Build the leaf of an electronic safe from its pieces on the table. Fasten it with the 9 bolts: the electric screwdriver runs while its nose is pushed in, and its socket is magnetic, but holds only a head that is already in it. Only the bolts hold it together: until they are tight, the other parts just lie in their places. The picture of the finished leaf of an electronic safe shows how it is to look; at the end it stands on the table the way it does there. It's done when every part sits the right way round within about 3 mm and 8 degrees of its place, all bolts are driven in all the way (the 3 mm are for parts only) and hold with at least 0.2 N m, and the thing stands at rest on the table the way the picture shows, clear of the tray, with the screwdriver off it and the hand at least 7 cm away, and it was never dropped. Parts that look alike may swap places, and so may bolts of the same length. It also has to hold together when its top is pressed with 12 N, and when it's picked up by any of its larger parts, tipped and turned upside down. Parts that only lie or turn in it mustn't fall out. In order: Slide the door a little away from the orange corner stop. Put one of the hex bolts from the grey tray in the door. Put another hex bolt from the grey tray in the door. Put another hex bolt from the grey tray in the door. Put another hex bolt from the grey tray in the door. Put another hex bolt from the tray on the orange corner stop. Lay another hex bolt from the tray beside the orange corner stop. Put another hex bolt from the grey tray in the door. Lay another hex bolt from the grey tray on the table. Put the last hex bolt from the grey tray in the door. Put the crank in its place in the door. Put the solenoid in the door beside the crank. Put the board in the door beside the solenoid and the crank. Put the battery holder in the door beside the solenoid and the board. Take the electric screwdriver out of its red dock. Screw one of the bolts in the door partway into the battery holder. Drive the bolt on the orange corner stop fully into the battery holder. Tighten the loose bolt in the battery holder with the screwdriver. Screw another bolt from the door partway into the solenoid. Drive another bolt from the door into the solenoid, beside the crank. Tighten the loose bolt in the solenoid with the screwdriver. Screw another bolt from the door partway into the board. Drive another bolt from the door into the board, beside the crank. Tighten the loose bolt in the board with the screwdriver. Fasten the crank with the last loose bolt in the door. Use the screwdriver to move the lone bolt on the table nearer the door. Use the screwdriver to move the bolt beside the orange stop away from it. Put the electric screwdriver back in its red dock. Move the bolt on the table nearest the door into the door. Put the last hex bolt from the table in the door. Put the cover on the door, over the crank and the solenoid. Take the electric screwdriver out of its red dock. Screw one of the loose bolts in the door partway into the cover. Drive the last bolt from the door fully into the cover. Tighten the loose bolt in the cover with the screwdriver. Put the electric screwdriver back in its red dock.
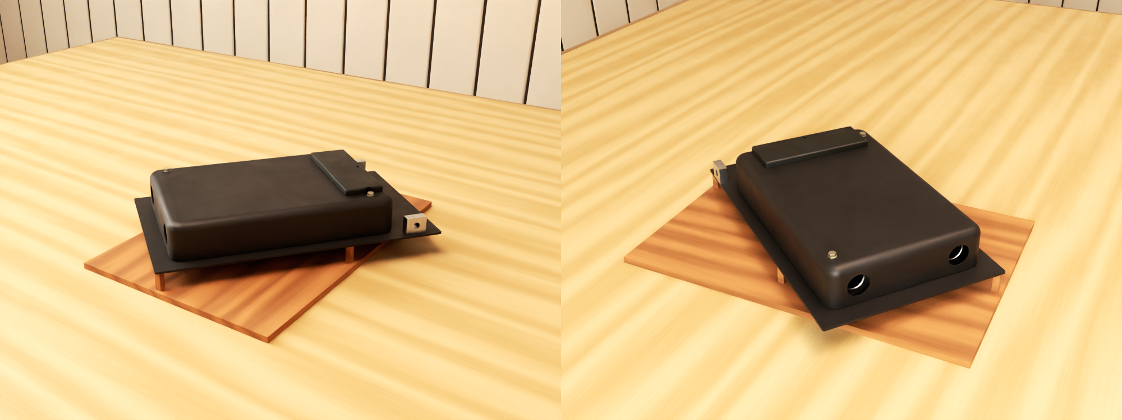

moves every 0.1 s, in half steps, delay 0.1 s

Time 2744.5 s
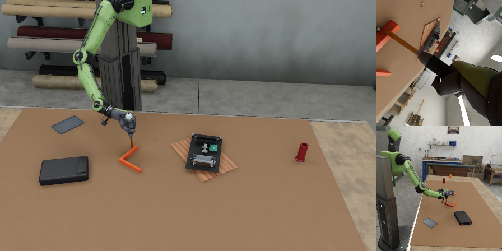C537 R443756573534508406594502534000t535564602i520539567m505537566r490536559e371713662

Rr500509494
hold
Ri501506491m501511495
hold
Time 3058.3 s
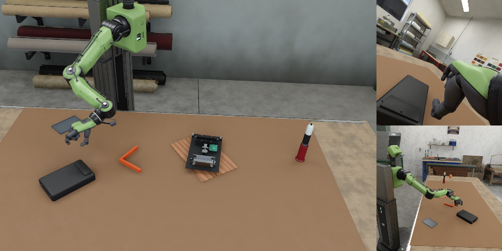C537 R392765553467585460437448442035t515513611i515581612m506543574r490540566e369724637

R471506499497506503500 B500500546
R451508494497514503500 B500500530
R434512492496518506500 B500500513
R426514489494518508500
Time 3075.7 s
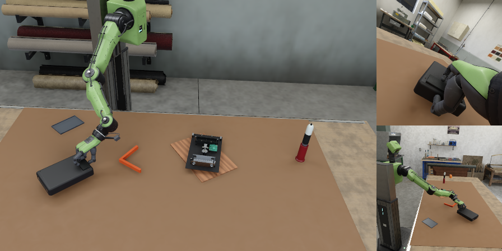C537 R392784541479593471433465435026t517519607i516576609m506545563r489543556e389724636

hold
hold
hold
hold
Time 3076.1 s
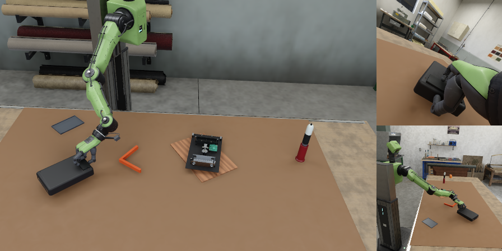C537 R392784541479593471433465435026t517519607i516576609m506545563r489543556e389724636

hold
hold
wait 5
Rt500520494
hold
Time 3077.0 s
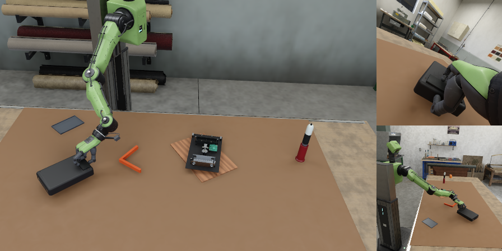C537 R392784541479593471433465435026t517519607i516576609m506545563r489543556e389724636

hold
hold
hold
hold
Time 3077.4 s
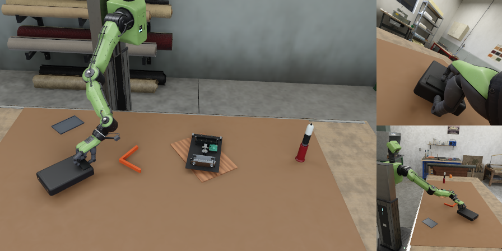C537 R392784541479593471433465435027t516519608i516576609m506545563r489543556e389724636

hold
hold
hold
Rt502520494
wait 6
R501488502498502501500
R502478501496506499500
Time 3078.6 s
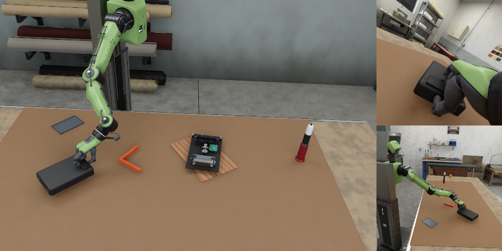C537 R392784541479593471433465435027t516519608i516575609m506545563r489543556e389724636

R502466499494510500500
R499458498496514501500
R498454501499516502500
R499454502499518502500
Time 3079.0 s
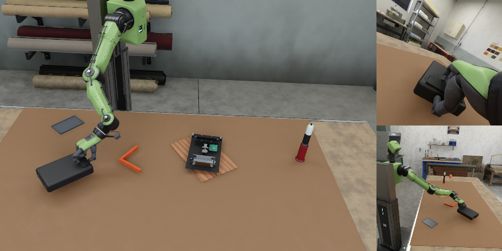C537 R392779541478593470428464441027t516519608i516575609m506545563r489543556e390722635

R500458506501518502500
R497460505502516501500
R499468504504512501500
R499480504502506501500
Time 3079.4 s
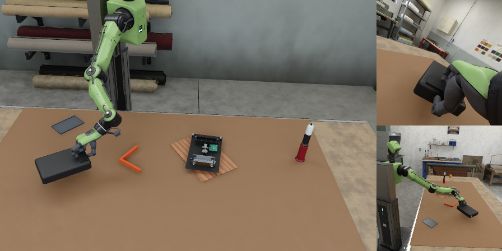C537 R392771541474593474421464450027t516519608i516575609m506545563r489543556e393719633

hold
hold
hold
hold
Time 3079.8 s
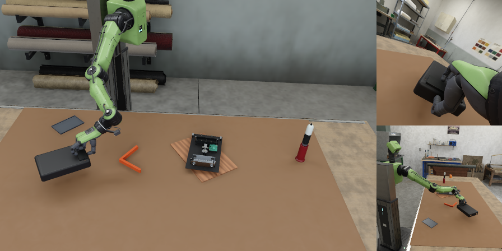C537 R392769541474593476420465451027t516519608i516575609m506545563r489543556e394719632

B500500502
R509494503498498501500 B500500510
R529492506500494500500 B500500522
R553490511499490498500 B500500536
R569488516501486498500 B500500548
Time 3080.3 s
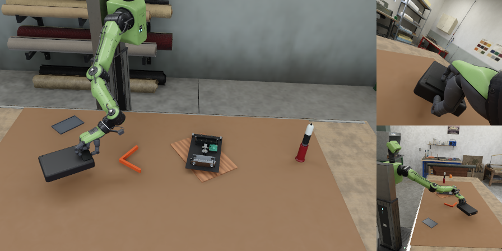C537 R400769541475594475422466448027t516519608i516575609m506545563r489543556e398719632

R571488520501484496500t502521494 B500500558
R563490520501486496500 B500500567
R554490520501488496500i504480488 B500500574
R542490519502490498500 B500500578
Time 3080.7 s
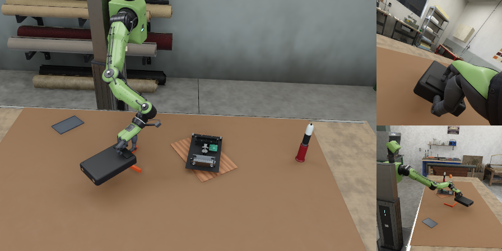C537 R447768547486595471437469429027t517519608i516575609m506545563r489543556e418721633

R531492518500492498500 B500500580
R518494514500494498500t501521493i504480489 B500500581
R508494508 B500500579
R498494504 B500500575
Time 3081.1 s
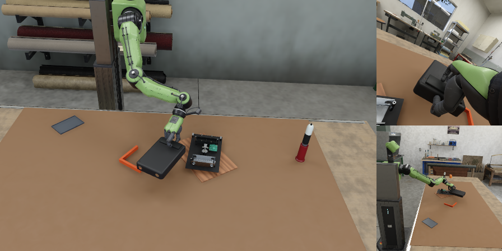C537 R505767569498595470462472412027t517518608i516575608m506545563r489543556e452722642

R489496496498502502500 B500500569
R476498486497506503500 B500500561
R470498475495508503500 B500500552
R463500467495510503500 B500500541
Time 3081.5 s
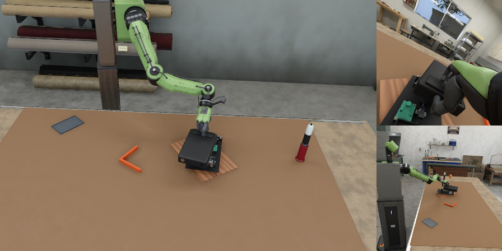C537 R536767588502595470477471407027t517518608i517575608m506545563r489543556e471721651

R458500459492512504500 B500500529
R452500453492514503500 B500500516
R449500446492516503500
R450502450494514504500
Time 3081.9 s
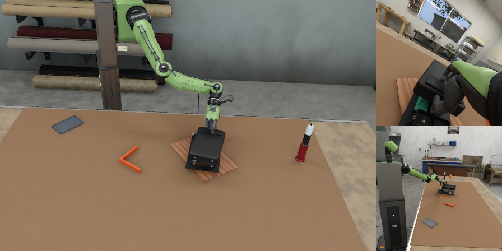C537 R540768589499594466477467409027t517518608i517575608m506545563r489543556e476719653

R461502463497510503500
R477498479497506503500
R490494493
hold
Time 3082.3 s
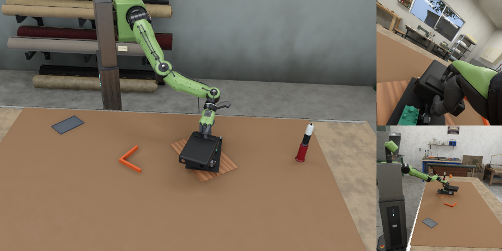C537 R533769581496594465471465411027t517518608i517575608m506545563r489543556e476719652

hold
hold
hold
hold
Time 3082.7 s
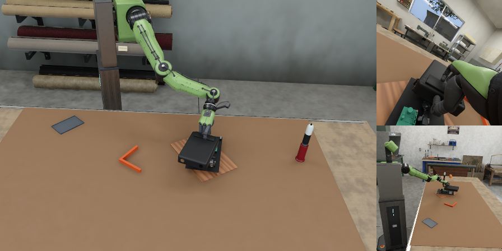C537 R533769581495593465471465411027t517518608i517575608m506545563r489543556e476718652

R499496502
hold
hold
hold
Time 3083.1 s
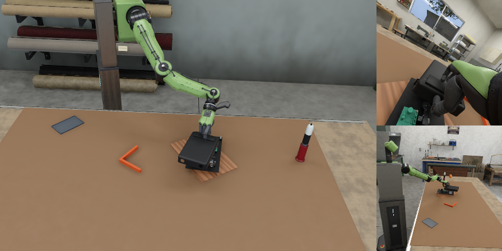C537 R533769581495594465471465411027t517518608i517575608m506545563r489543556e476718652

hold
hold
hold
hold
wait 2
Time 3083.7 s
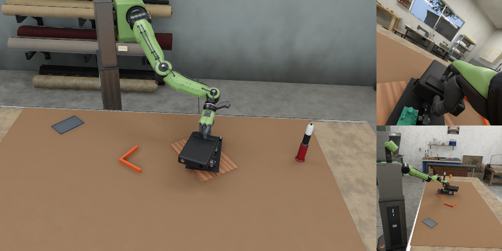C537 R533769581495594465471465411027t517518608i517575608m506545563r489543556e476718652

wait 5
Ri503481490
hold
hold
hold
hold
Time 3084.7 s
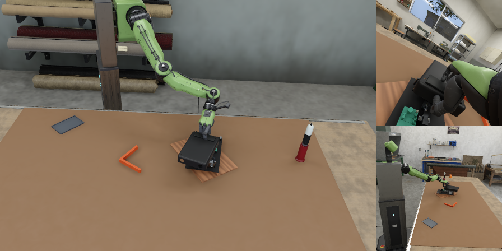C537 R533769581495594465471465411027t517518608i516575608m506545563r489543556e476718652

hold
hold
hold
hold
